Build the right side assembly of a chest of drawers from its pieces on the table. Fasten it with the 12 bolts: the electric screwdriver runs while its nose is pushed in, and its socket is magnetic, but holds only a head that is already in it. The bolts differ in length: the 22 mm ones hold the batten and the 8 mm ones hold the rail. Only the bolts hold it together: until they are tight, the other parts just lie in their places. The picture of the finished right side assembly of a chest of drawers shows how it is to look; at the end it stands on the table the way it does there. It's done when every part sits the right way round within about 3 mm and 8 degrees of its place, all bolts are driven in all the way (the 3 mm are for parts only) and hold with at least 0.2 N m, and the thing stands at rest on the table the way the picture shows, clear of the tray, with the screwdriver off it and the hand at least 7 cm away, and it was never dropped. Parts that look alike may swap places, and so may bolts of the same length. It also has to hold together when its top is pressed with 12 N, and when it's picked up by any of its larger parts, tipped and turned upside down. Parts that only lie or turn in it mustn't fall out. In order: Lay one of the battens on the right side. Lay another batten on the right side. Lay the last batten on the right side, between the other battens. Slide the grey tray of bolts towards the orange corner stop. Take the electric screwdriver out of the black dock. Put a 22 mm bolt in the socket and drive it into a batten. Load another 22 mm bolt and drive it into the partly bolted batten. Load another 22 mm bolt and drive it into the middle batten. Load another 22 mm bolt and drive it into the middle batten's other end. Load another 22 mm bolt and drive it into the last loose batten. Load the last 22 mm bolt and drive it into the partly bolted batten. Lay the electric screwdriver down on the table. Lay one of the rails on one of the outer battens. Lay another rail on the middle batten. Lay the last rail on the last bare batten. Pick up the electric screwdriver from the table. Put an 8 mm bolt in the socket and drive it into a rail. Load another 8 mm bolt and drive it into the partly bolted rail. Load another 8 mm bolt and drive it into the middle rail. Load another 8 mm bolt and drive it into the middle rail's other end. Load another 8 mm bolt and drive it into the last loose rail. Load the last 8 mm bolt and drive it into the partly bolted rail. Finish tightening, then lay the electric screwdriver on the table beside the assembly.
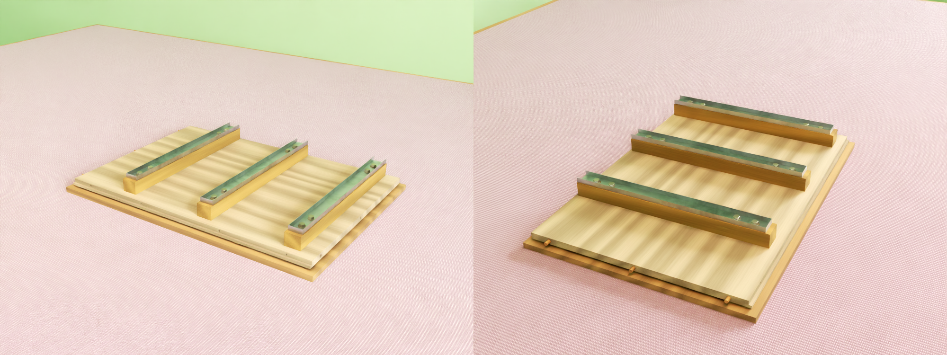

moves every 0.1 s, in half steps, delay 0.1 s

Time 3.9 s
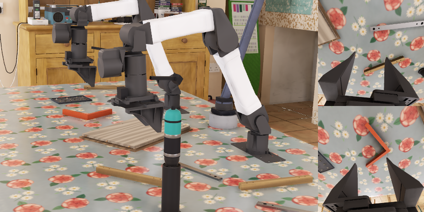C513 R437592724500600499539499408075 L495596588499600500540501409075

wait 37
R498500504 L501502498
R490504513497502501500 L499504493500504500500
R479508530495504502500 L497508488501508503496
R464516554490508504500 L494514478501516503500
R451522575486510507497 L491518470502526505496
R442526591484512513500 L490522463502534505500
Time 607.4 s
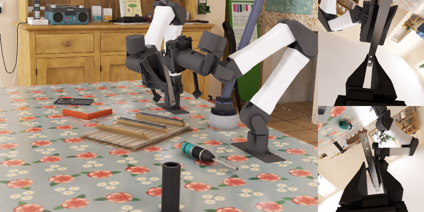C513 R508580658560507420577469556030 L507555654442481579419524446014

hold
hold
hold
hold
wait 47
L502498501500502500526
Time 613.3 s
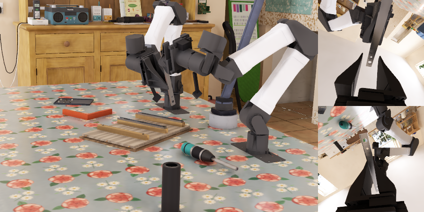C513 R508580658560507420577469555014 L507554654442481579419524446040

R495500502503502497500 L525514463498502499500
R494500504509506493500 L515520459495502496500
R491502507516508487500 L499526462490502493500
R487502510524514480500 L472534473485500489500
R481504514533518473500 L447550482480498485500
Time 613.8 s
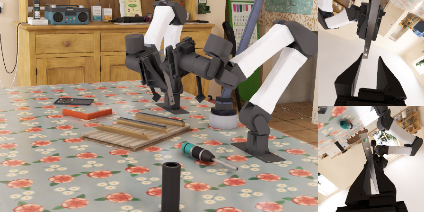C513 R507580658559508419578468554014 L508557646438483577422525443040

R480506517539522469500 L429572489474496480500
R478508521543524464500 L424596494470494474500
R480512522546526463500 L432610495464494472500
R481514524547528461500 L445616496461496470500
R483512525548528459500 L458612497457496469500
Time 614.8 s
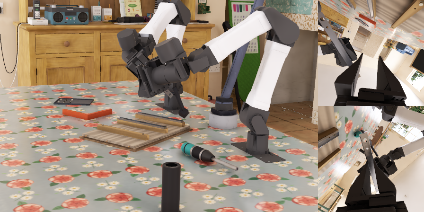C513 R500580665542524413567427512014 L489580646438524575428520434040

R492512538547530461500 L498576473452488471500
R494512539548530459500 L504570469452490471500
R494512541546532459500 L512564466451494473500
R494512541546532459500 L519560465449496472500
R495510542545532460500 L524556464449500472500
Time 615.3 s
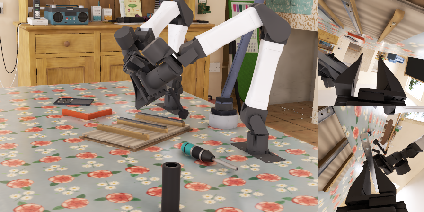C513 R498581671534537414551415484014 L486590644439550562434512426040

R496506535545532460500 L526550465449502472500
R494502524546532463500 L528546464451504473500
R489496506548532464500 L533542464450506474500
R481488483549534467500 L536536461450508474500
R471486466550538469500 L535532458450510474500
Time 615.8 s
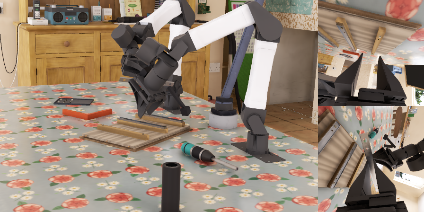C513 R496580675529549418529414459014 L488597641448571547433501425040

R468482454551540472500 L535528454452510475500
R464482448550542474500 L534526445452510475505
R461482449551544476500 L535524432452508475500
R460486450551546476500 L535524417451504477500
R461490453552548479500 L539526399451500477500
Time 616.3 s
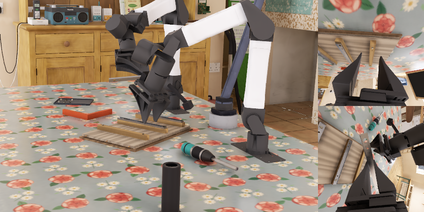C513 R490574665522564426507423436014 L492601635460587529429491430045

R464496457552548481500 L541528387452498475503
R467502460551550483500 L541526378453498473500
R469514465552550485500 L544520377453500472503
R474534469554548486500 L545514380453502472500
R479558474556546487500 L547508383454502470503
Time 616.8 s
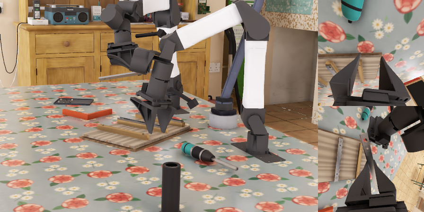C513 R483569653512578438484440421014 L498606616472596505429483431051

R483582478557542487500 L550504387456504466500
R488598482557540487500 L552500392458504465503
R489608485558538492500 L558496399461506464500
R493612486556538496500 L562492405462506462503
R498614490555536499500 L566486406465508459500
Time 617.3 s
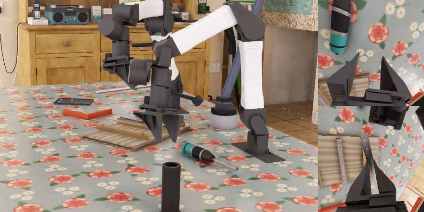C513 R480582645507592461462467413014 L506608597489598482427480435057

R500612496554536501500 L567482409466508457503
R497602503550532504500 L565476413469510456500
R491590507543526505500 L563472418471510455500
R485576515535518504500 L558470425475510457500
R481564520527512503500 L552470433479510458503
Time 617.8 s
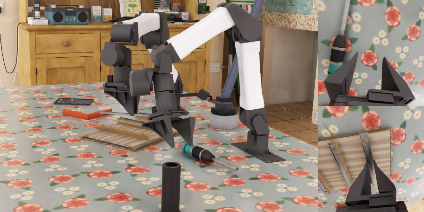C513 R480601641504599488448492415014 L516606582510593465422485439063

R481548520519508502500 L542474446483510464500
R484534517513504501500 L532480461488510473500
R489520511 L519486476491508481500
L511490485
hold
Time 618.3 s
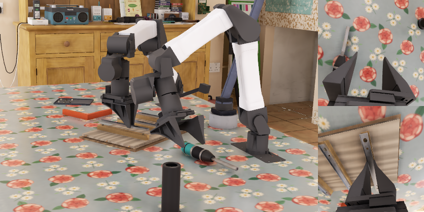C513 R478610643503600499444501417014 L523603573525586456419494442066

hold
hold
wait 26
R497508503
R494514504
R492518503
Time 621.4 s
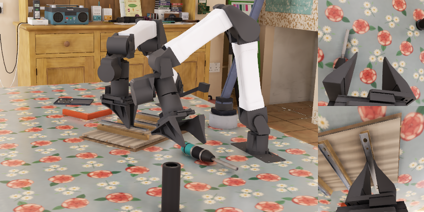C513 R477610644503600500444501417014 L524603572526585454418495443066

R493516501
hold
hold
R496506498
hold
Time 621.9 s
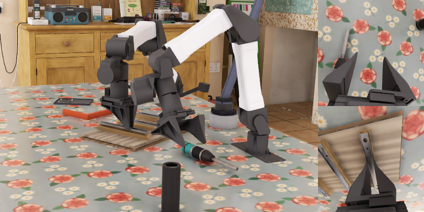C513 R477612644503600500443502418014 L524603572526585454418495443066

R496506498502500501500
hold
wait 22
R498502506
R499500506
hold
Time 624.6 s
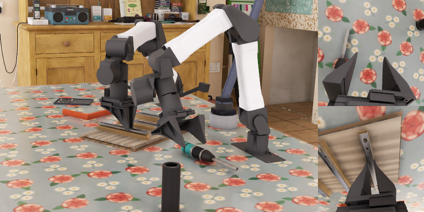C513 R477612644503600500443502418014 L524603572526585454418495443066

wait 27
R498496506
R499494506
R499498506
R500502504
R499504502
R499504502
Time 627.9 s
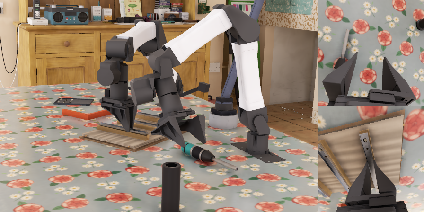C513 R477613644504600501443503418014 L524603572526585454418495443066

R497504501
R497504501
R497506501
R497508501
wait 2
R497508501502498501500
R496506500502494501500
R496506498502492501500
hold
R497508501
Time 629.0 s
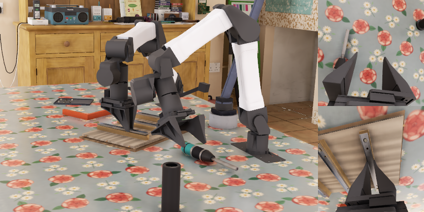C513 R477613644504600501444503417014 L524603572526585454418495443066

R497508503499498502500
R498508504499502502500
R498508504499506502500
R498506506502508501500
R498506506502512501500
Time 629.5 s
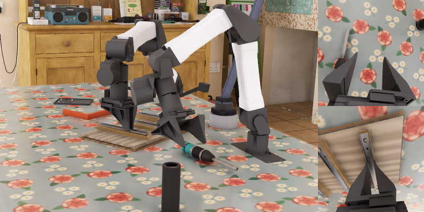C513 R477613644503600500444502417014 L524603572526585454418495443066

R498506506504508502500
R498506504504504502500
R498506504504502500500
R497506503504500500500
hold
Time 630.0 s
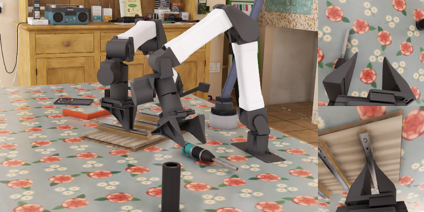C513 R477613644503600500443501418014 L524603572526585454418495443066

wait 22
R498506504502498501514
R498506504502498501504
hold
hold
R498504504
R499500506
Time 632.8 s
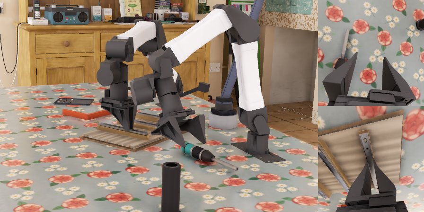C513 R477613644503600500443502418014 L524603572526585454418495443066

R499494506
R498496506
R497500503
R496504500
R497508497
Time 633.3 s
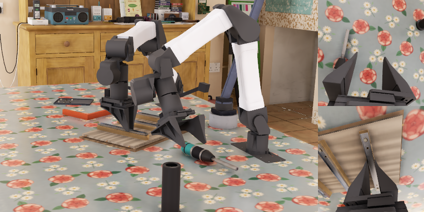C513 R477612644503600500443502418018 L524603572526585454418495443066

hold
hold
R501502503
R507498505
R509496508
R509496510
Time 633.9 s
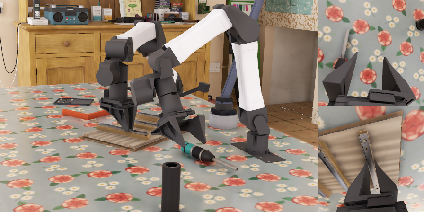C513 R477613643504600500444502418017 L524603572526585454418495443066

hold
R503498508502500501506
R500498504
R497502501502500501510
R496502498
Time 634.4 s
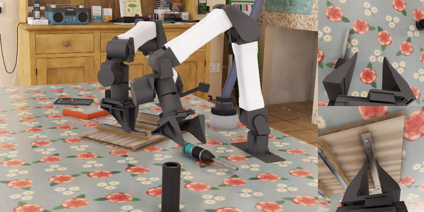C513 R478613644503600501444502417032 L524603572526585454418495443066

hold
hold
hold
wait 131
R498502504502500501487
hold
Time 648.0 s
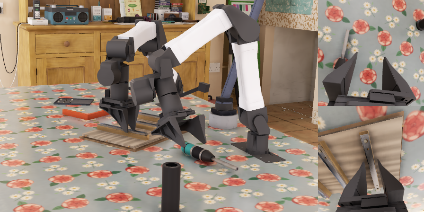C513 R478613643503600500444502417032 L524603572526585454418495443066

hold
hold
R499502502502500501495
hold
hold
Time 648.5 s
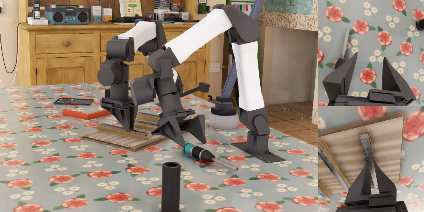C513 R478613644503600500444502417015 L524603572526585454418495443066

hold
hold
hold
hold
hold
hold
hold
hold
hold
hold
hold
hold
hold
hold
hold
hold
hold
hold
hold
R498504504
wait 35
R499502502502500501506
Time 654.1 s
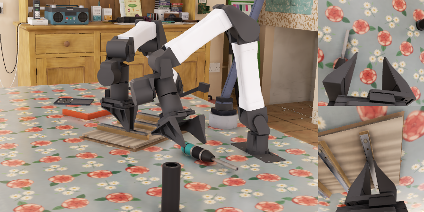C513 R478613644503600500444502417015 L524603572526585454418495443066

hold
hold
hold
R498504504502500501511
hold
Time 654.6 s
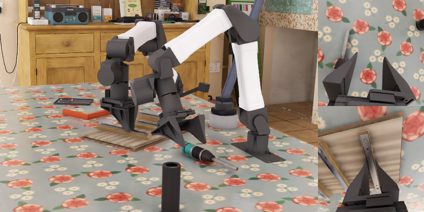C513 R478613643503600500444502417030 L524603572526585454418495443066

hold
hold
R499502502
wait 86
R497490501499500502500 L501500503501500498500
R494476499496502500500 L501502507
R487458501492502503500 L500506511
R476444505491504505503 L501508513502498501500
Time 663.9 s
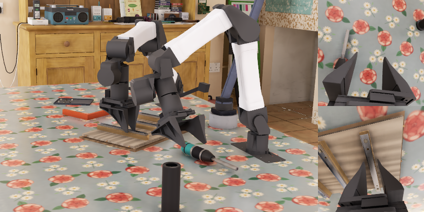C513 R477613644503600500443502418032 L524603572526585454418495444066

R452444521492508508500 L499508517502498501500
R429456539497512507495 L500508520
R403468559501514509500 L498508525504498502500
R390478570504516510495 L498510530
R383484581506518511500 L500510535
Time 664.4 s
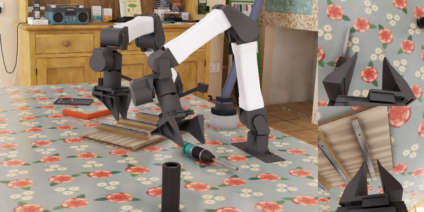C513 R468604647500600495438496422030 L523603575526585454417495444066

R386488589507518509500 L500512541504496500500
R394492596509518510500 L503512545
R400494601509518510500 L504512547504496500500
R404496603509518510500 L507514551
R406496603509518510496 L507514551504494500500
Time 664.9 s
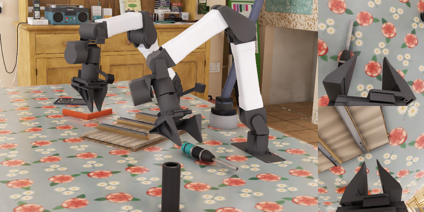C513 R447602664495600499427496431028 L522605581525586455416496445066

R408498609509518510500 L507512551504494500500
R411496612509518510495 L507510549
R418494617509518510500 L511510550
R422492617509518510500 L514510549503494497500
R429492620509518508500 L516510548
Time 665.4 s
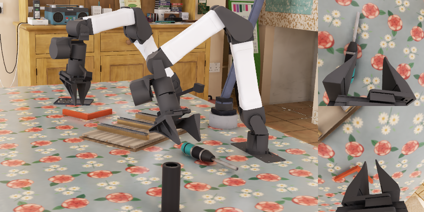C513 R431602685491599506418496443023 L522607590524587456416496446066

R432492623510518507500 L516510548
R441492629512518507503 L516510548
R449492635513518505496 L517508546
R458492639513520505500 L519508543502492496500
R463492643513520505500 L520504539
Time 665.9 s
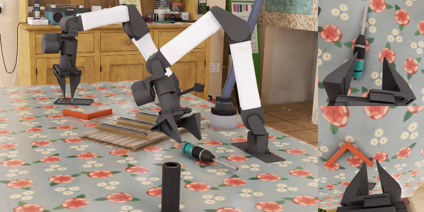C513 R419601708490599513410497456019 L523608599525587457416497446066

R469490645514520504500 L520504535
R472486647514520504500 L519502532
R482486649514520502500 L519502528499494497500
R496488648514518502496 L516502524
R506492648515518500500 L514502519
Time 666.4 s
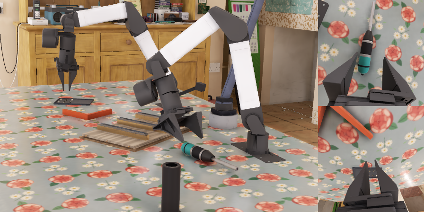C513 R413600736492597521404498471019 L525609605526587457417498445066

R512492644515518500500 L511500515
R512494631513518499500 L511500511
R511494611512514498500
R509496580509510499500
R509496551
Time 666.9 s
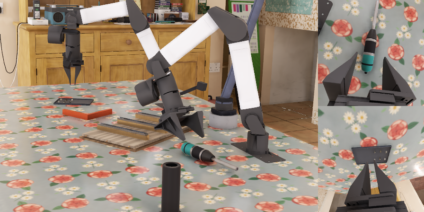C513 R416599761497596528401501486015 L526609607527586457417498444066

hold
hold
R498498506504498502500
hold
hold
hold
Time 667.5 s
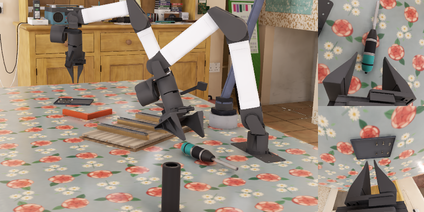C513 R417599767498595531401502488015 L526609607527586457417498444066

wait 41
L506502501501498498503
L504506495
L503514488500500500492
L505526483500500500500
L508538477499500502497
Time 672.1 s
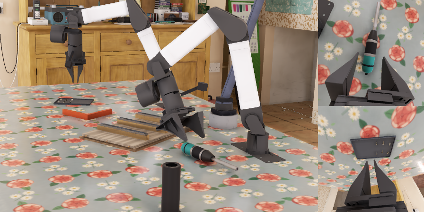C513 R417599767498595531401502488015 L527610606528586457418499443061

L509546473
L505546472498502504496
L502542475
L499536478
L497530481
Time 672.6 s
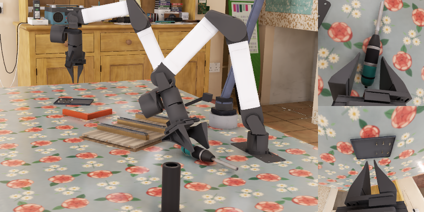C513 R417599767498595531401502488015 L531617602530585458419500441054

L495524485
L494518489
L492512492499504502503
hold
L493504495499502502495
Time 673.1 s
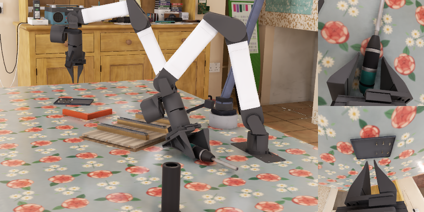C513 R417599767498595531401502488015 L532620600529586458419499442057

hold
hold
hold
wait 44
L494502498497504501460
L494502498497504501460
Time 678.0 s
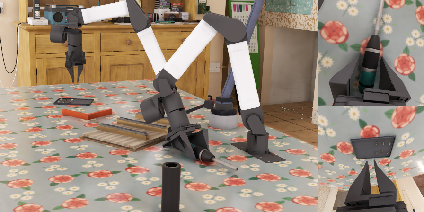C513 R417599767498595531401502488015 L531621600529586458419499442052

L494502498499502502460
L495502496499502502490
L495502496499502502490
R494500504501500503500 L498490495496502498490
R492502503499500502500 L501474494494504498500
R490504502 L501454492493504497500
R490504502497500501500 L506434492
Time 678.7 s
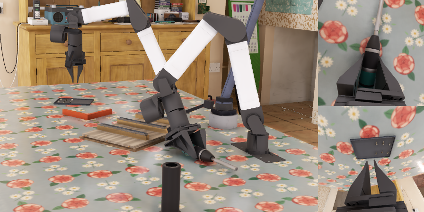C513 R417599768498595531401502488015 L531620600528586457418498442035

R492506503496500500500 L505424493493506495500
R494508504496502500503 L500424496496508498500
R496510505494502499500 L481434505499512508500
R494512504 L460448513504518521500
R494512504494502499500 L440458522506524531500
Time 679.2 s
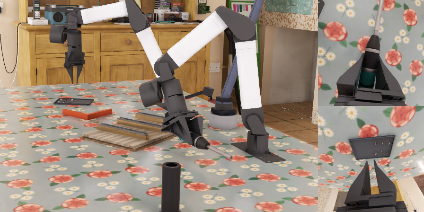C513 R416600769499596529401502490015 L527610601520588458417492444035

R492512503491502501503 L427462528508528538500
R491512505491502501496 L417460532510530543500
R491512507489502500500 L412452534508530547500
R490514509489502500500 L409444540509530550500
R489514511489502500500 L410436544509530551500
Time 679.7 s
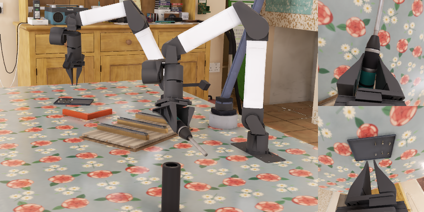C513 R415602771500597526400502492014 L514602608491592463414474456035

R491516511489502500500 L412426548509530551500
R491516511487502501500 L418418550509530551500
R490516513487504501503 L422410551509528551500
R488516512487504501500 L422404551510528554500
R486516512486504503500 L423400552510528554500
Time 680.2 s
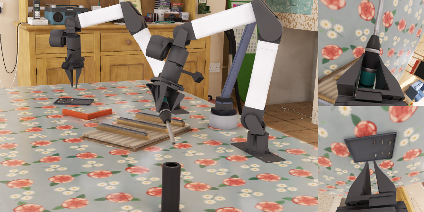C513 R415605774502598520400503496017 L501589617459587474419452467035

R487516510486502503496 L426398556511530557500
R490516509486502503500 L425408568511532555500
R490518509486502503500 L424428583515534552500
R490516509486504503500 L420456601517538546500
R488516512488504503500 L419484620521540544500
